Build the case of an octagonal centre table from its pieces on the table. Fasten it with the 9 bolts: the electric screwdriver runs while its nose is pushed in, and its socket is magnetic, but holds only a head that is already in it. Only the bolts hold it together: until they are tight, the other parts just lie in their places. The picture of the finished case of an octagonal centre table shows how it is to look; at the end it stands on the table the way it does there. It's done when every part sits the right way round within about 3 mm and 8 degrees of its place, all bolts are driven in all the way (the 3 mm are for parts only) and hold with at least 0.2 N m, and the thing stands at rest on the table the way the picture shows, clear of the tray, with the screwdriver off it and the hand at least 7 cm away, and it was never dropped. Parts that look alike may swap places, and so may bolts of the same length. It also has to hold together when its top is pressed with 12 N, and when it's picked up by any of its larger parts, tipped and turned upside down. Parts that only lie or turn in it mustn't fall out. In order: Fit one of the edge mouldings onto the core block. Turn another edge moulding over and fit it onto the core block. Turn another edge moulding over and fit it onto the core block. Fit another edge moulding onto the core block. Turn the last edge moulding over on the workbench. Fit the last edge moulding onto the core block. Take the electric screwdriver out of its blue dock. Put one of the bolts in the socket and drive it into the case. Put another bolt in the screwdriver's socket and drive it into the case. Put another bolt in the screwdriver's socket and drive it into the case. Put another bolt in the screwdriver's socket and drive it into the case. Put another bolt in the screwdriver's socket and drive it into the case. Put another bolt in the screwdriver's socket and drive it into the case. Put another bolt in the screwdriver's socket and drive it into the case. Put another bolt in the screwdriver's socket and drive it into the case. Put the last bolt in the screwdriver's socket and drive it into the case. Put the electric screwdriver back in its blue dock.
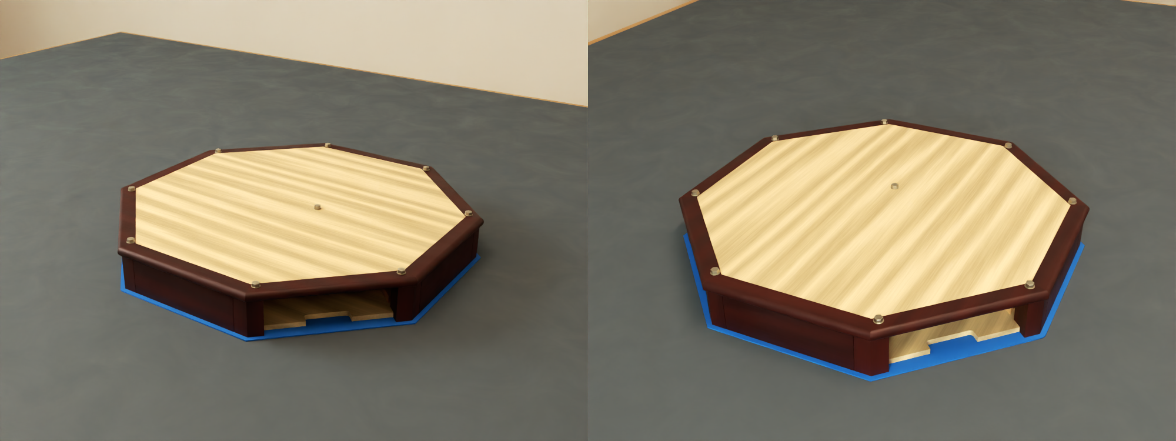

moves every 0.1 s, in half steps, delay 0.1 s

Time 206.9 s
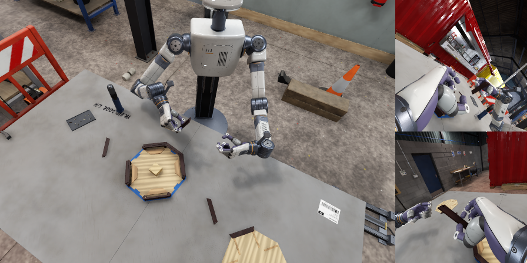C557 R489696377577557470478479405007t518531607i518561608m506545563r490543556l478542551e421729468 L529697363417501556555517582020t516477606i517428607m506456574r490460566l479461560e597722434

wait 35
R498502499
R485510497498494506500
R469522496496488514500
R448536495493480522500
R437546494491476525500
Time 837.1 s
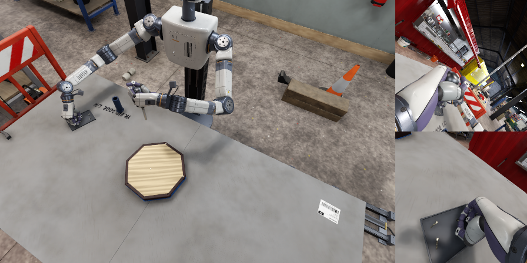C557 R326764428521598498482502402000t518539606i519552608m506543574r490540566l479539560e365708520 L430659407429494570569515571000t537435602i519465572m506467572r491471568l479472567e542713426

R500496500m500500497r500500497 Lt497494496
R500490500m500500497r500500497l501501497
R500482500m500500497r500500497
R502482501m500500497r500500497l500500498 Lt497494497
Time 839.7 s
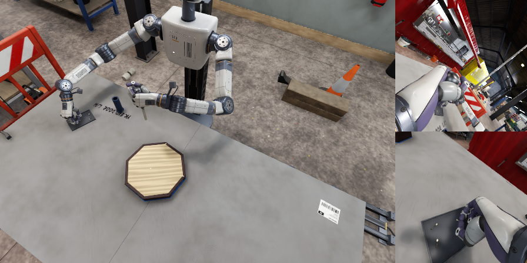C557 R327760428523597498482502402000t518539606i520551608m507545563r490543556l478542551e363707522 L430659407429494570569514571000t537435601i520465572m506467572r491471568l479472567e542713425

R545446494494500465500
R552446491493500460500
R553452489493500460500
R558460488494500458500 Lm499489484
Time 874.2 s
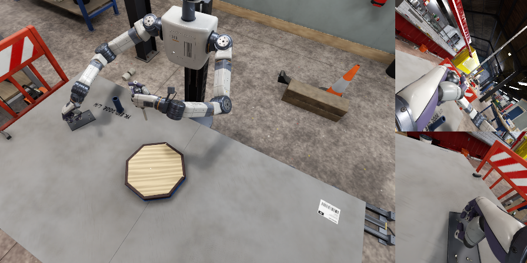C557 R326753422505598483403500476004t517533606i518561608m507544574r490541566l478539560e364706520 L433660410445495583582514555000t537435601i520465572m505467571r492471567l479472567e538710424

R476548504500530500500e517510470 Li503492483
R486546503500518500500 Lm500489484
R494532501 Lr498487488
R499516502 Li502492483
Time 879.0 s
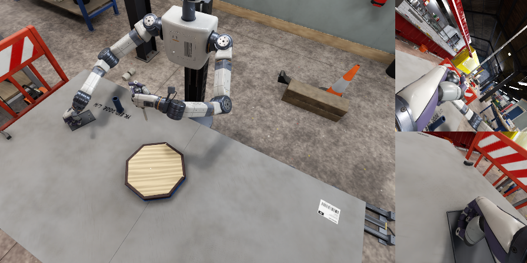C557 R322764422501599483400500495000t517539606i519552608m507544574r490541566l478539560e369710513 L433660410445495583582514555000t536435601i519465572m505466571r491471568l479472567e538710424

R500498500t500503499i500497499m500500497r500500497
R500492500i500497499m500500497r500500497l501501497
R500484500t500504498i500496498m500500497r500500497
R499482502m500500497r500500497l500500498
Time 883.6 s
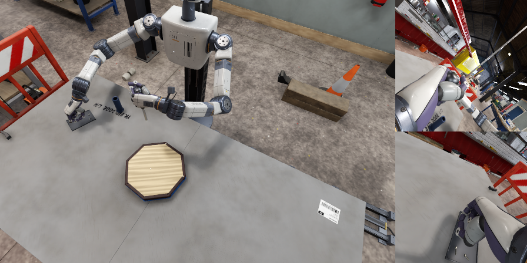C557 R337748420510599487421500438000t517539606i519551608m507545563r490543556l478542551e361703525 L433660410445495583582514555000t536435602i519465572m506466572r491471568l479472567e538710424

R536478493498458499500
R538480494500460500500 Lt498494497i503492482
R540482493502460501500
R540484493501460503500
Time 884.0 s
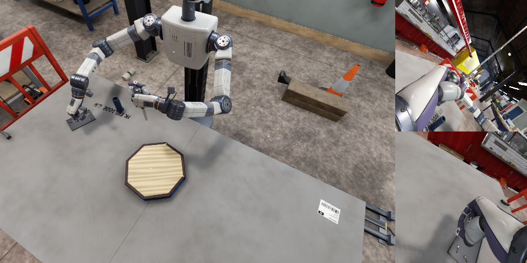C557 R344744419514599490442500419000t517539606i519551608m507545563r490543556l478542551e360701527 L433660410445495583582514555000t536435602i520465572m506466572r491471568l479472567e538710424

R539484492501460503500
R539482492501462506500
R540482493502462508500 Lm499489484
R542484494502462508500
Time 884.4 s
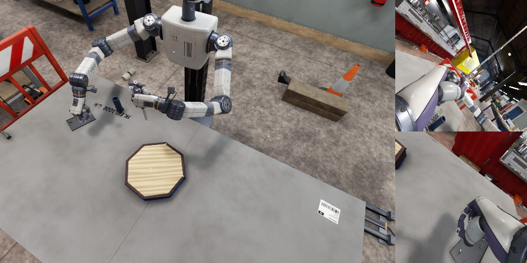C557 R352741417513599495466500406000t517539606i519551608m507545563r490543556l478542551e360700526 L433660410445495583582514555000t537435603i520465572m506466572r491471568l479472567e538710424

R539484495501460510500 Lt497494496
R539486495500462512500
R539484495500462514500 Lm500489484
R541484496499464516500 Lt498494496
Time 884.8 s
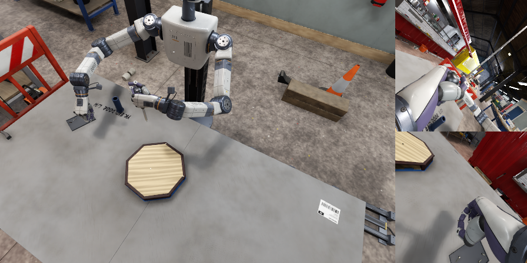C557 R359738416506600498492499400000t517539606i519551608m507545563r490543556l478542551e360700524 L433660410445495583582514555000t536435602i520465572m505466572r491471568l479472567e538710424

R538484496498464518500
R538486496495466518500 Li502492483
R537486495495466518500e499490494
R537486495494466520500
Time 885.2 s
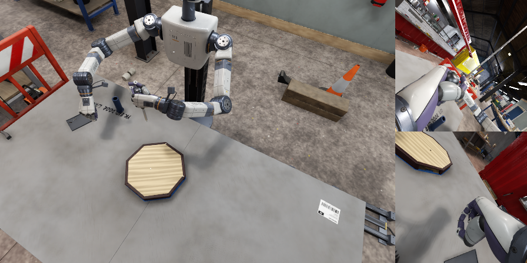C557 R367735415495600497517498401000t517539606i519551608m507545563r490543556l478542551e360699522 L433660410445495583582514555000t537435601i520465572m505466572r491471568l479472567e538710424

R534486496493468522500 Ll498488479
R535488497490468522500
R534488499487470523500
R533488498487470523500
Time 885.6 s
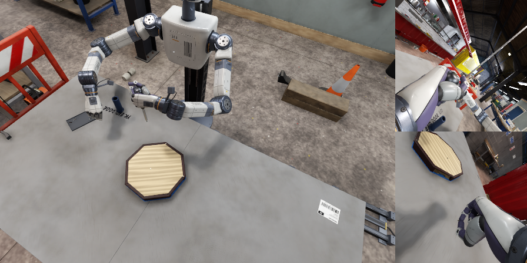C557 R373732414482598489539497408000t517539606i519551608m507545563r490543556l478542551e360698521 L433660410445495583582514555000t537435601i520465572m505466572r491471568l479472567e538710424

R533488498487470523500
R533488498486470522500 Ll499487479
R533490500484470521500
R532490502483470518500 Lt497494497
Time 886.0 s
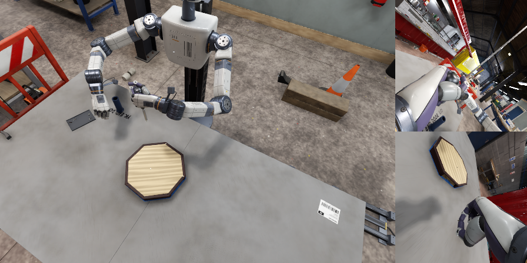C557 R379729413470592476558497418000t517539606i519551608m507545563r490543556l478542551e360698522 L433660410445495583582514555000t537435601i520465572m505466572r491471568l479472567e538710424

R532488502482468520500
R531488501482468517500 Ll499487479
R532490499480470516500
R532490499478470515500 Lm500489484
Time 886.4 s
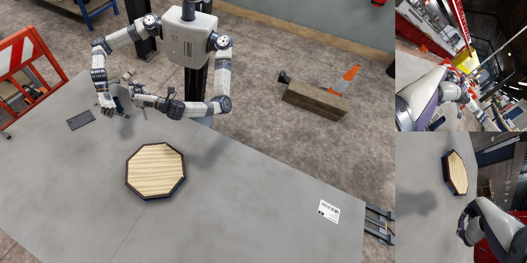C557 R386727412466584458574497433000t517539606i519551608m507545563r490543556l478542551e360698525 L433660410445495583582514555000t537435602i520465572m505466572r491471568l479472567e538710424

R532490499477470516500 Lr499487487
R532490499477470516500
R532490499476472515500
R534488499474474514500
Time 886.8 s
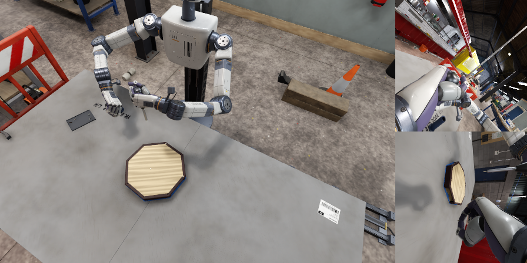C557 R392725412467573439587497450000t517539606i519551608m507545563r490543556l478542551e359699527 L433660410445495583582514555000t537435602i520465572m505466572r492471567l479472567e538710424

R539488499471478515500
R542488499468480515500
R543488497466484516500
R544486495464490515500
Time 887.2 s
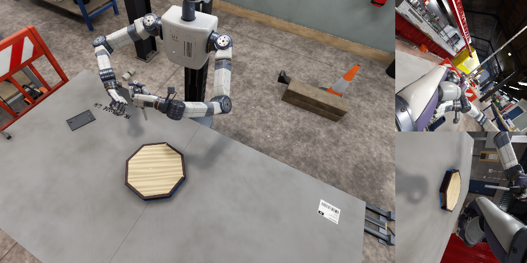C557 R400722411472556422594498465000t517539606i519551608m507545563r490543556l478542551e360701530 L433660410445495583582514555000t537435602i520465572m505466572r492471567l479472567e538710424

R548486496462494514500 Lr498487488
R548488496463498512500
R547486497465498510500
R537488498471498507500
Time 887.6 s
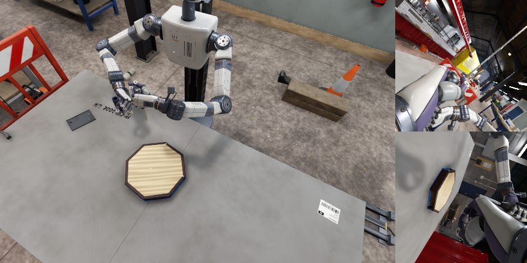C557 R408718409472532410595500470000t517539606i519551608m507545563r490543556l478542551e363709531 L433660410445495583582514555000t537435602i520465572m505466572r491471568l479472567e538710424

R520494499483500503500 Li501492482
hold
hold
hold
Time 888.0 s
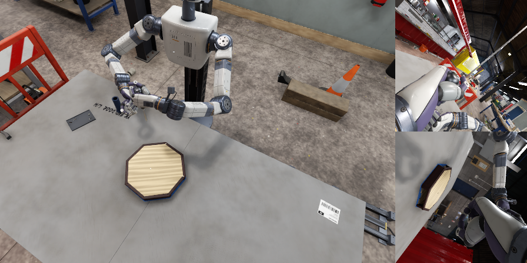C557 R413717409471519406596499470000t517539606i519551608m507545563r490543556l478542551e367716532 L433660410445495583582514555000t536435602i519465572m505466572r491471568l479472567e538710424

hold
hold
Li502492482
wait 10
Ll498488479
Li503492483
hold
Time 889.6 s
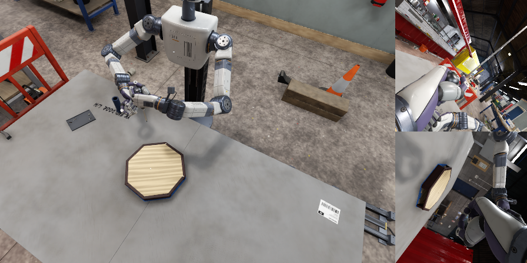C557 R413717409471519406596499470000t517539606i519551608m507545563r490543556l478542551e367716532 L433660410445495583582514555000t536435602i520465572m505466572r491471568l479472567e538710424

Lt497494496
hold
Ll499487479
hold
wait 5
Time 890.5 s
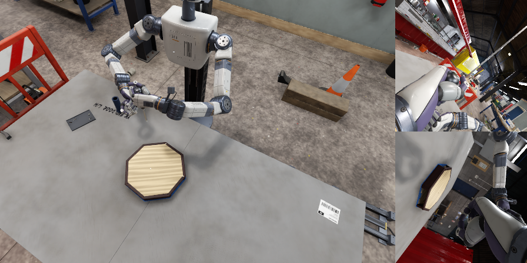C557 R413717409471519406596499470000t517539606i519551608m507545563r490543556l478542551e367716532 L433660410445495583582514555000t536434601i520465572m505466572r491471568l479472567e538710424

Lt498495497
Li502492482
Ll499487479
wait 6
B500500498
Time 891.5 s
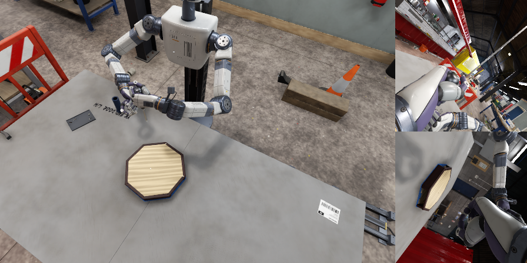C557 R413717409471519406596499470000t517539606i519551608m507545563r490543556l478542551e367716532 L433660410445495583582514555000t537435601i520465572m505466572r491471568l479472567e538710424

B500502489
B501504473
B501507456
Lt497495498 B500509443
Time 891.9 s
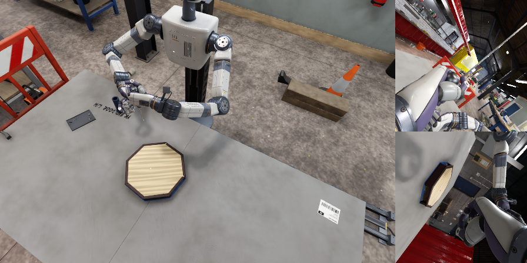C557 R408716412466519408594499465000t517539606i519551608m507545563r490543556l478542551e367716536 L427660412449495586585514551000t537435601i520465572m505466572r491471568l479472567e535710422

Lr499487488 B500510436
R501498503499500502500 B500510436
B500509442
B499507454
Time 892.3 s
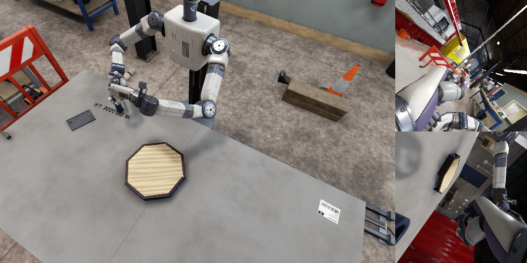C557 R390716430450519416586499449000t517539606i519551608m507545563r490543556l478542551e373716558 L409660426466495594593514534000t536435602i520465572m505466571r492471568l479472567e517710416

B499505470
hold
hold
hold
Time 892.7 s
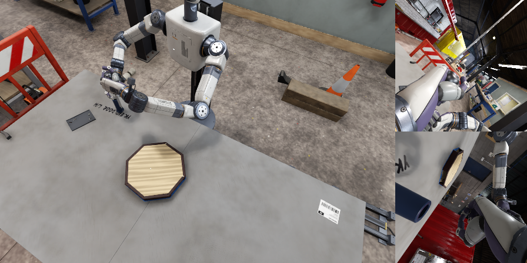C557 R384716437444519420582499442000t517539606i519551608m507545563r490543556l478542551e377716569 L403660432473495596595514527000t536435602i520465572m505466571r492471568l479472567e507710414

Lt497494496
Li502492483
hold
hold
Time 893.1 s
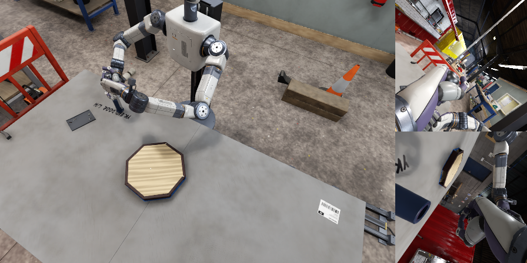C557 R384716437444519419582499443000t517539606i519551608m507545563r490543556l478542551e377716569 L403660432473495596595514528000t536435602i520465572m505466571r492471568l479472567e508710414

hold
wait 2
Rt501504498 Lt498495497
Lr498487487
hold
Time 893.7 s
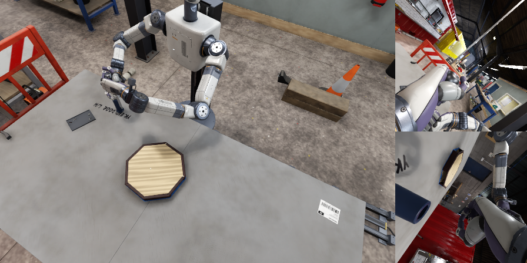C557 R384716437444519420582499443000t518539606i519551608m507545563r490543556l478542551e377716569 L403660432473495596595514528000t536435602i520465572m505466571r492471568l479472567e508710414

hold
hold
hold
hold
Lr498487488
hold
Ll498488479
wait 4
Ll499487479
hold
hold
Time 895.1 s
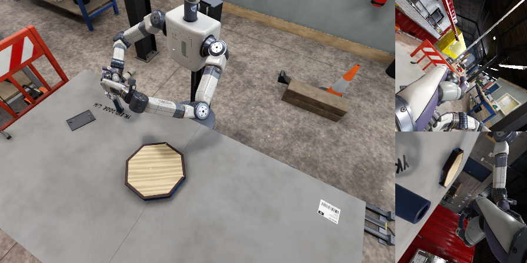C557 R384716437444519420582499443000t518539606i519551608m507545563r490543556l478542551e377716569 L403660432473495596595514528000t537435602i520465572m505466571r491471567l479472567e508710414

hold
hold
Lr499487488
hold
hold
hold
Lt497495498
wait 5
Lt497494496
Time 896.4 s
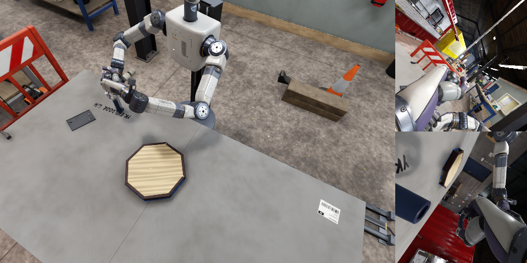C557 R384716437444519420582499443000t518539606i519551608m507545563r490543556l478542551e377716569 L403660432473495596595514528000t536435602i520465572m505466571r491471568l479472567e508710414

Li501492483
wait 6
Li502492482
Ll499487479
hold
hold
Lr498487487
